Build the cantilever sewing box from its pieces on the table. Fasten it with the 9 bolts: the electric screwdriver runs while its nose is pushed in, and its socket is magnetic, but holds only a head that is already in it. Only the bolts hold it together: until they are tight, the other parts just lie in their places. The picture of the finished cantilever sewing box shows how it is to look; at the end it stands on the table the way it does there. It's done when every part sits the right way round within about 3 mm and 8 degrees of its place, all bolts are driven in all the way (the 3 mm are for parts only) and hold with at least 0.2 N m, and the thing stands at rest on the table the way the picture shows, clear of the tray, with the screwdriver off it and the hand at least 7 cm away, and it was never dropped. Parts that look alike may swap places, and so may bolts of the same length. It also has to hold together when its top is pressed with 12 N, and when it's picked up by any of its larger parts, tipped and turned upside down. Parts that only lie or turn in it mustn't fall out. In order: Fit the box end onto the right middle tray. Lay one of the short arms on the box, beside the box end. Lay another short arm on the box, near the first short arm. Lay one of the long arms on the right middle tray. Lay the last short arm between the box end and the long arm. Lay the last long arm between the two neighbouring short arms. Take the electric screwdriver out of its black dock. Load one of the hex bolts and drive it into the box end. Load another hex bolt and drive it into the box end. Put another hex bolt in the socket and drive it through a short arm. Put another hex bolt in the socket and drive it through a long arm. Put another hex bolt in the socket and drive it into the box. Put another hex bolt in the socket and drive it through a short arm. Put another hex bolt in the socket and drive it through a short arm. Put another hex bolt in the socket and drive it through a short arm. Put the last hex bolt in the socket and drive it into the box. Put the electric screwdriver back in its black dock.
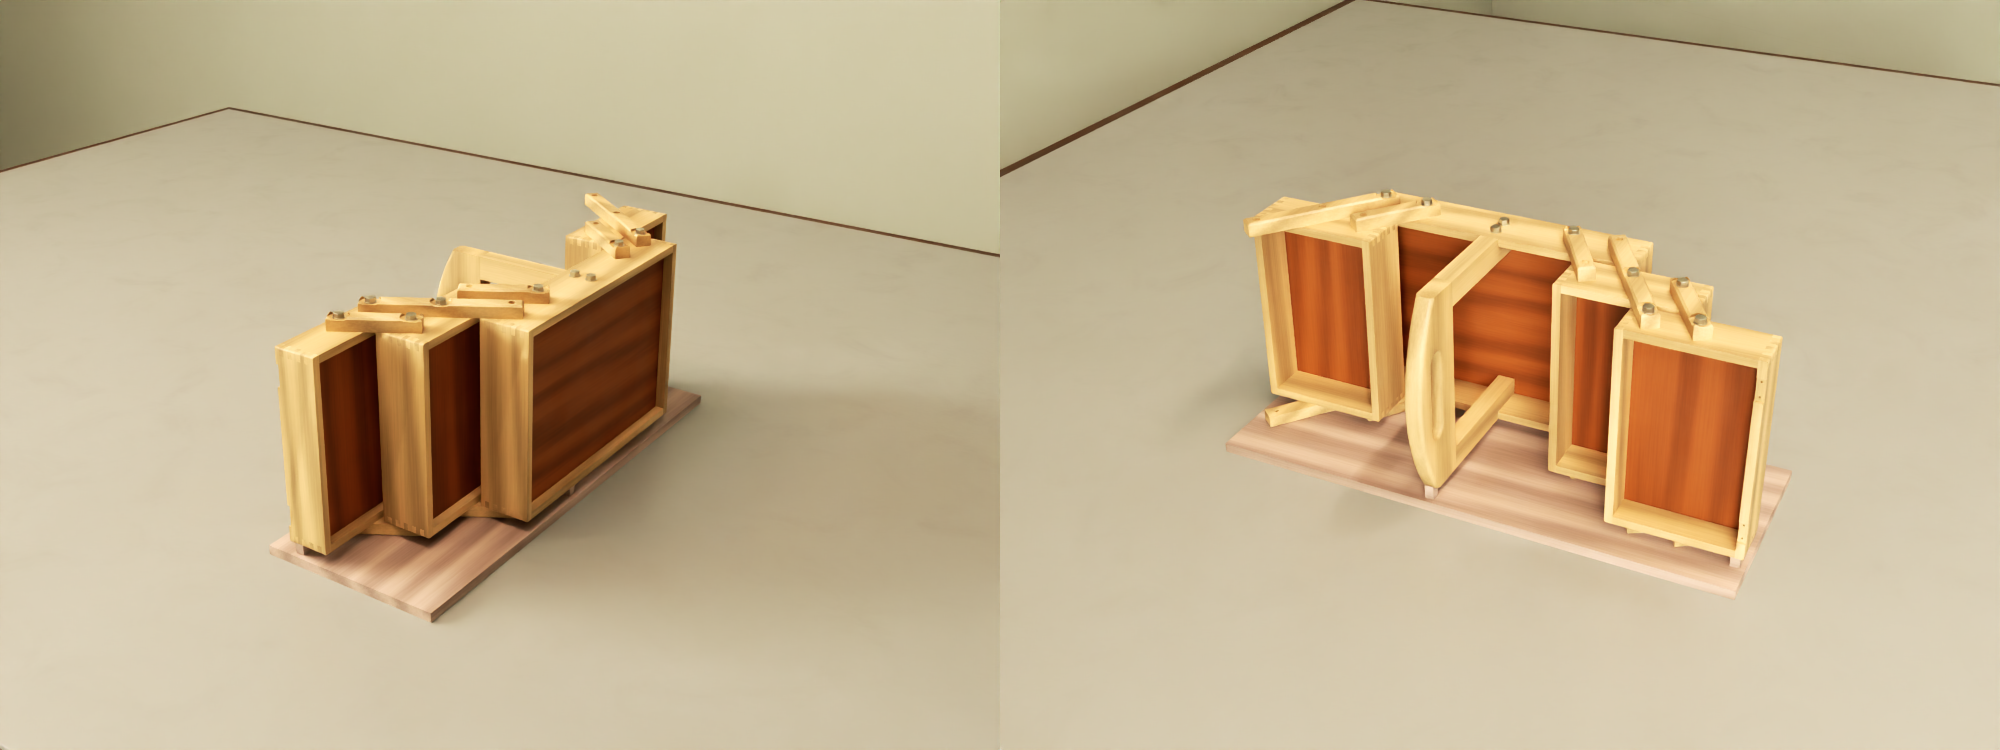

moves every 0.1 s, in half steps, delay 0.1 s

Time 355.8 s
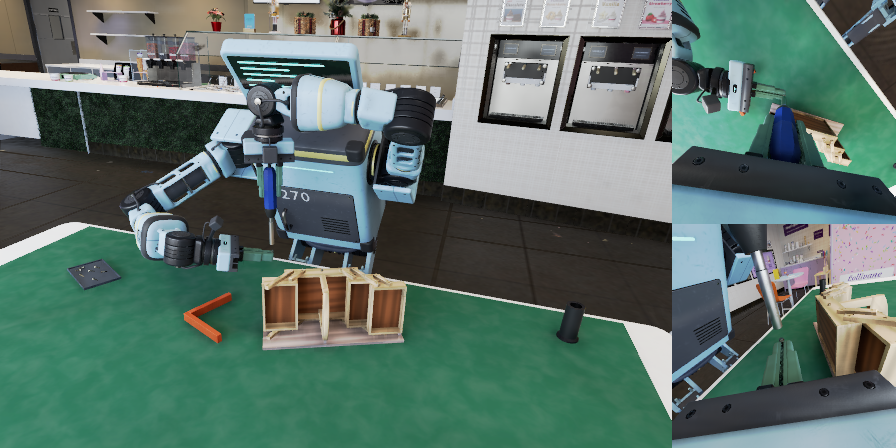C523 R459626492596516522522500402002e360616543 L458588493501600500598499521028e533537475

R500498500 L500512500500502503500
L500508500502508501500
L500506500500518500500
L497502500498530499500
L499502502500544500500
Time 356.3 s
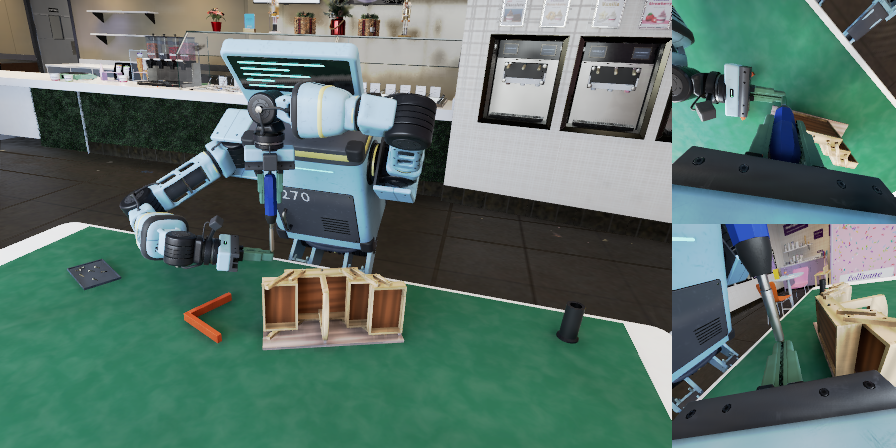C523 R459626492596517522522500402002e360616543 L458591493500600500599500512028e533539474

R500498500501500498500 L500502503500558500500
L503502502500566500500
R500498500 L503502500500574500500e499520492
L502502497500578500500
L500502497500580500500
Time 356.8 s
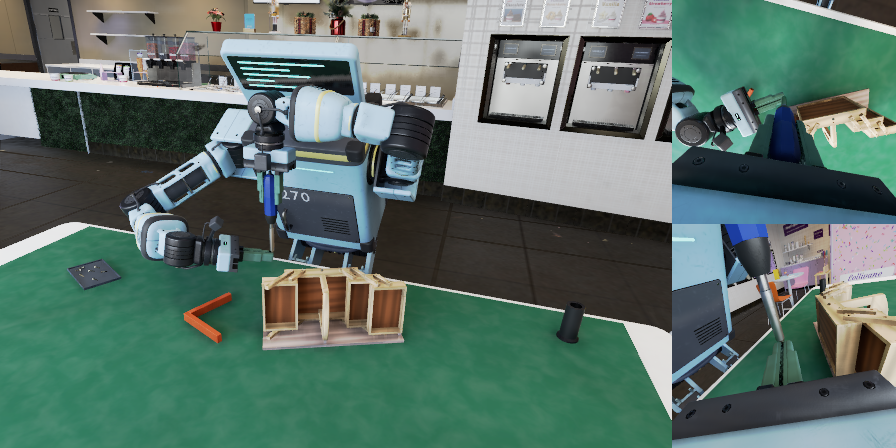C523 R459626492596516522522500402002e360617543 L459591493500600500589500454028e532545471

L498500499501582498500
L499502502501584498500e491520492
L500502503500582500500
L500502503500572500500
L502502501500558500500
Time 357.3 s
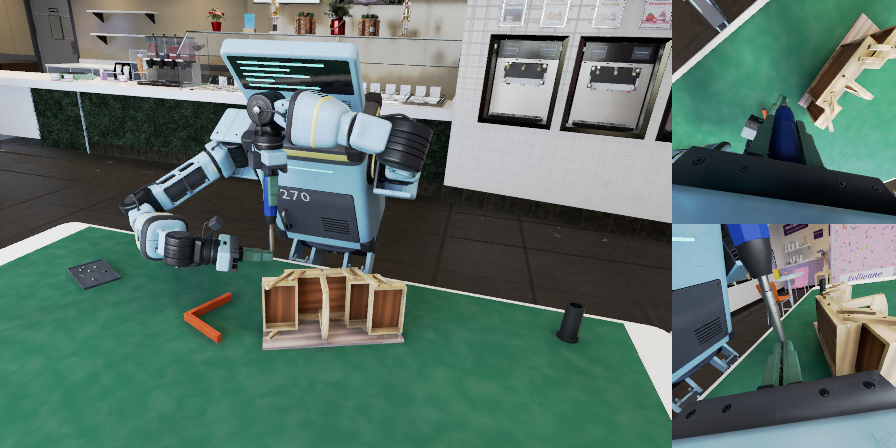C523 R459626492596516522522500402001e360616543 L459591493500600500532499405028e530551469

L500502500500532500500
hold
hold
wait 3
L500500500
L498500499
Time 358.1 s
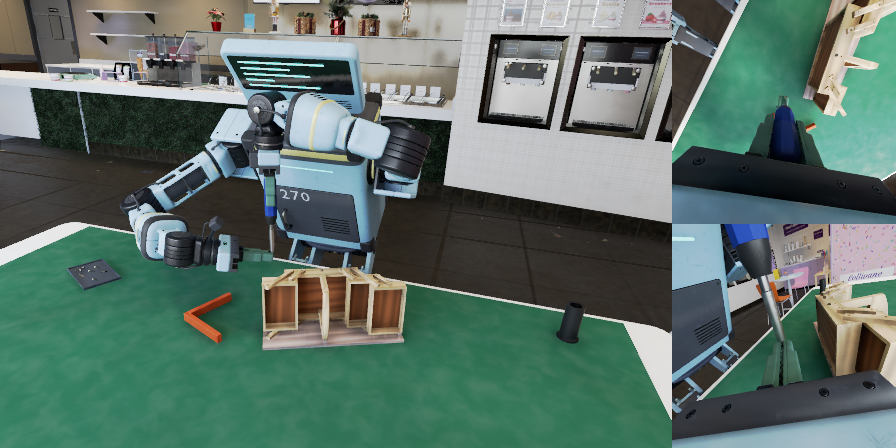C523 R459626492596516522522500402002e360616543 L459591493500600499513499401028e530552469

L498498499501492498500
L500500500500482500500
L502500504500474500500
L502500504500472500500e507488505
L499500502502472501500
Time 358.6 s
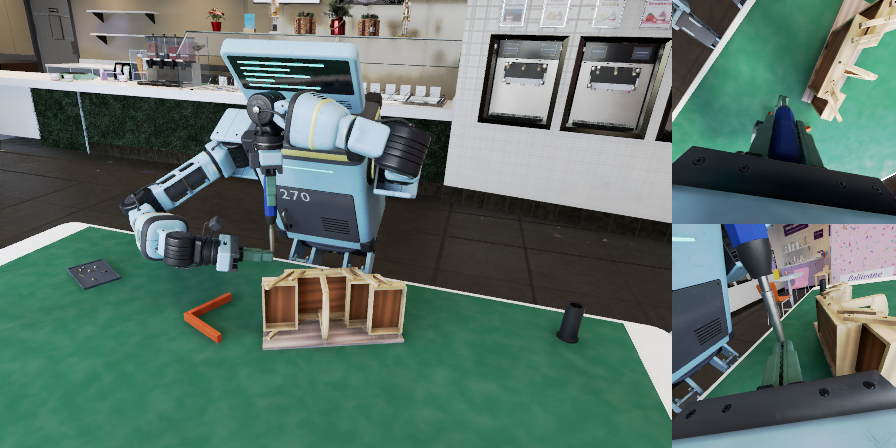C523 R459626493596516522522500402002e360617543 L459591493501600499532499405028e530551469

L497500500502472501500
L498498499502452501500
L500500500502422501500
L502500501502404501500e510472510
L502500501500406500500
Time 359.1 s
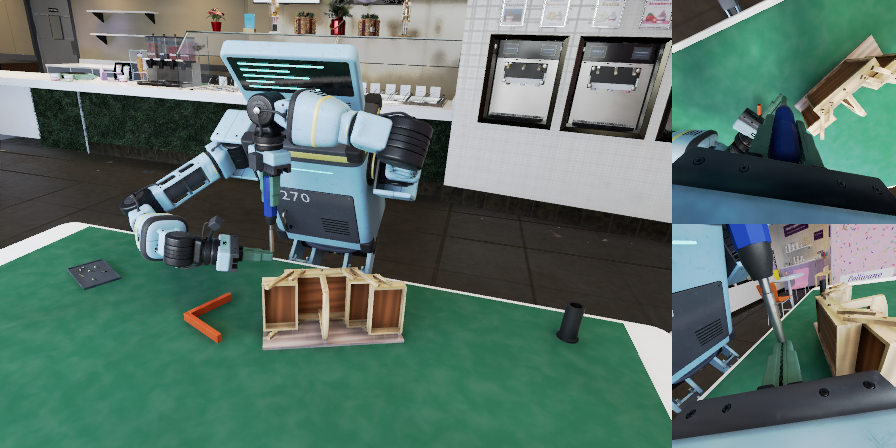C523 R459626492596516522522500402002e360617543 L458591493501600500576499436028e531546471

L500500500500410500500
L500500500502412501500e506474512
L500498500502414501500
L500498500500422500500
L500500500500446500500
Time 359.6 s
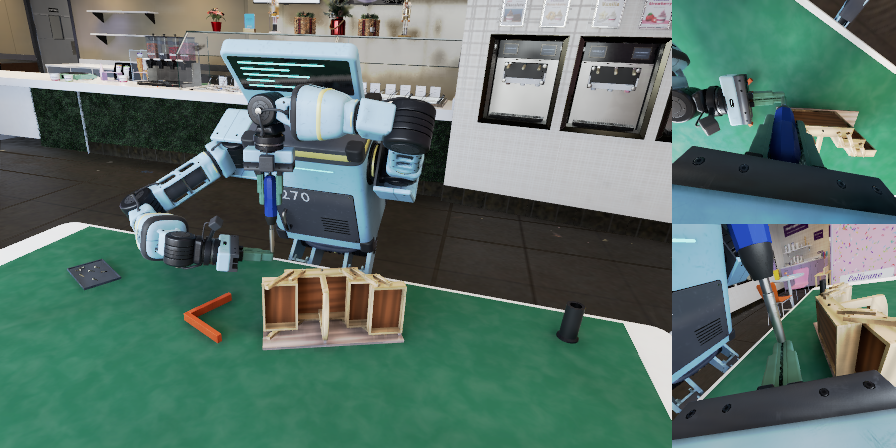C523 R459626492596516522522500402002e360616543 L459591492500600500599500510028e533540474

L500500500500476500500
hold
L500498500
L500498500502500501500
hold
hold
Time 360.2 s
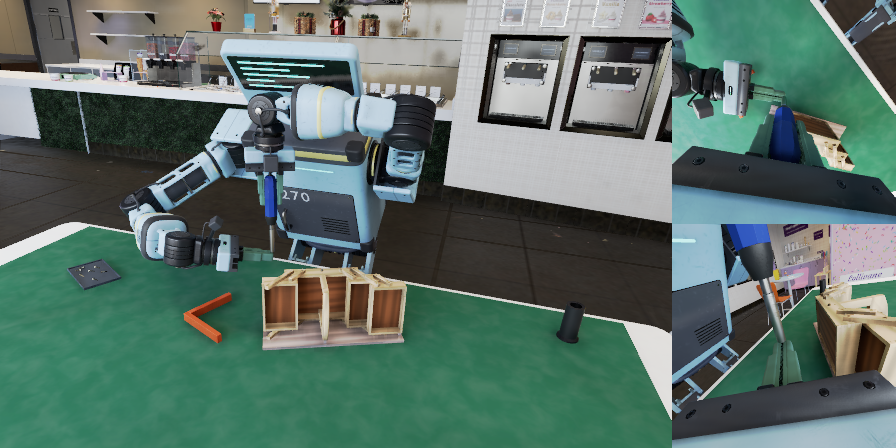C523 R459626492596516522522500402001e360616543 L459591492500600500598500521028e534539474

L499498502500500500500
hold
hold
hold
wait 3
R500502500500500500515
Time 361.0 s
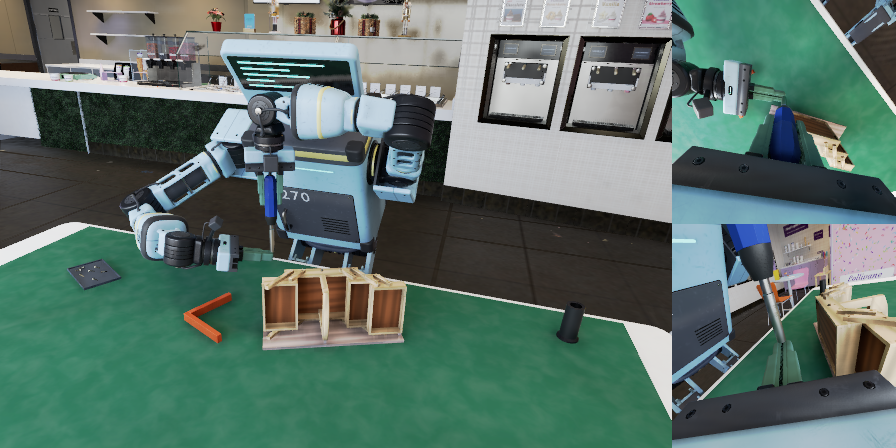C523 R459626492596516522522500402001e360616543 L458591492500600500598500521028e533539474

R500502500500500500508
hold
hold
hold
hold
R496498499 L500496500
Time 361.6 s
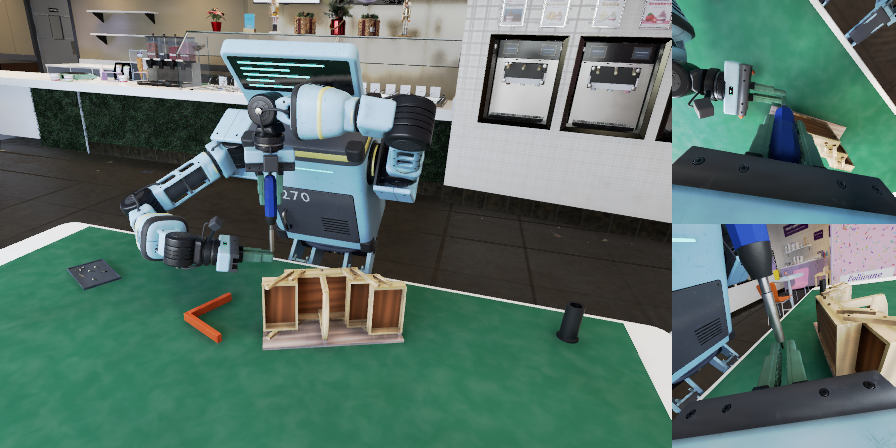C523 R459626492596516522522500402008e360617543 L458591493500600500598500521028e533539474

R479496495497500500500 L500486500
R456498489491498503500 L502472497
R431506486474494509500 L510460492
R418514484458490512500 L523458484e528482509
R415522485445486516500 L545472470
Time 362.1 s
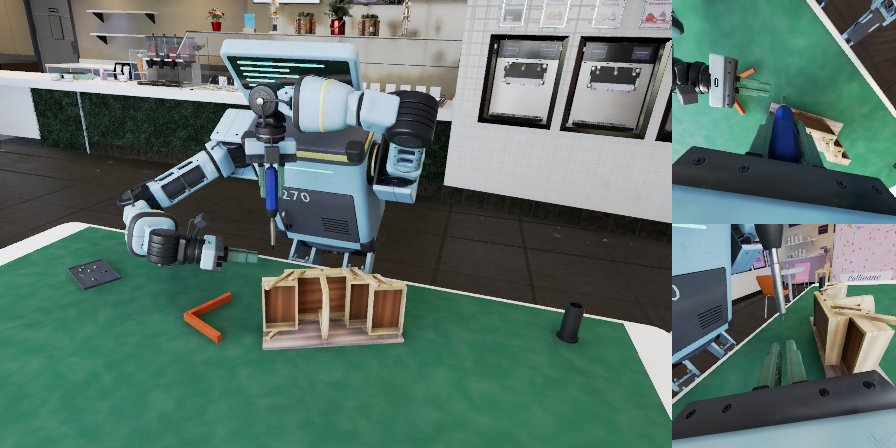C523 R443628489594527521528479406008e356613546 L462583490500600500598500521028e536536476

R417526486439480518500e480474511 L564486457
R417528486437476520500 L573496451
R415528485439474521500 L575498448
R417528486442470520500 L574498449
R414526487442468520500 L570498451e568516504
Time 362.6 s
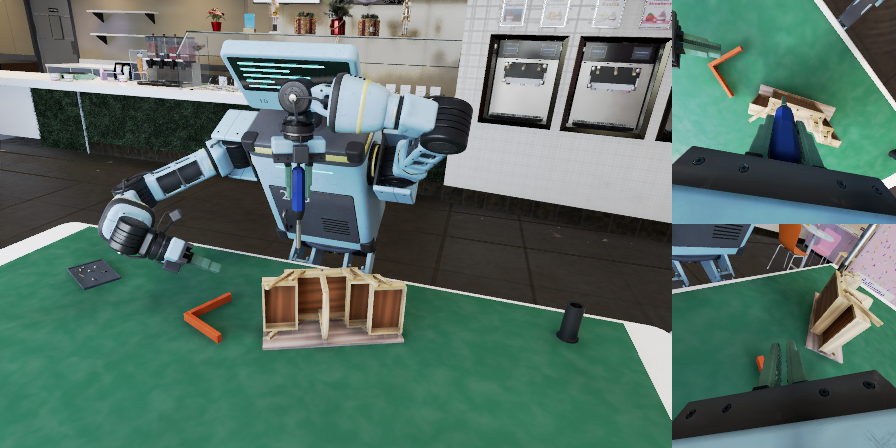C523 R422634486583553519551443436008e352608549 L480582478500600501598500521028e556541474

R415524492446464521500 L560504459
R413520498449462521500 L545508470
R408516506452460520500 L526512484
R400508514454458521500e478472528 L509510494
R400504518455456522500
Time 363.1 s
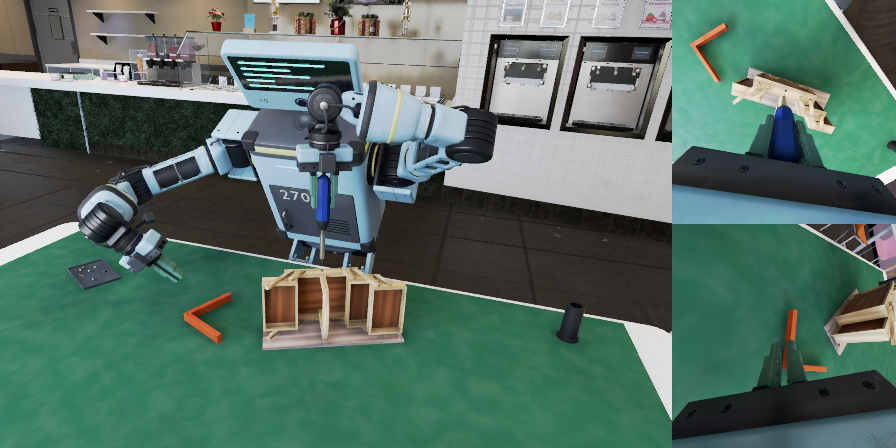C523 R395639486562577515578437495008e348603554 L490585471500600501598500521028e566545475

R400506521460454523500
R399506522461450524500
R399504522464448524500
R399504522468448524500
R400504525470446525500
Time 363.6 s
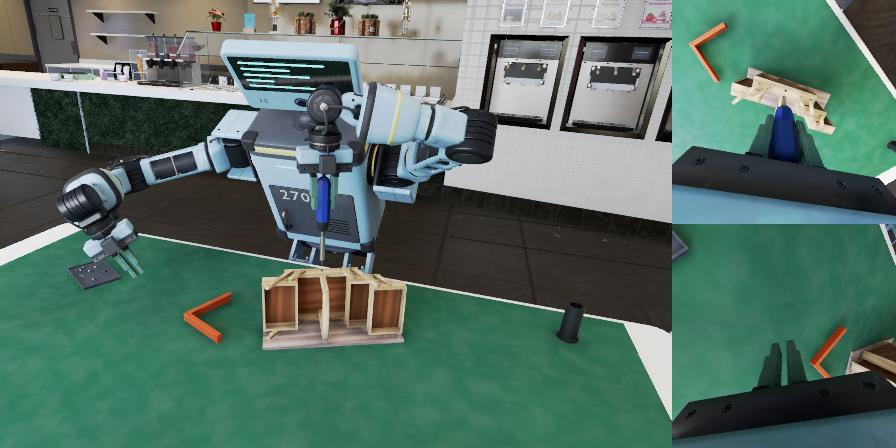C523 R370640492541591510579459546008e343597563 L490585471500600501598500521028e566545475

R403508530472444527500e485476543
R409514539476444527500
R417520549481444528500
R423526558483444527500
R429528560486446527500
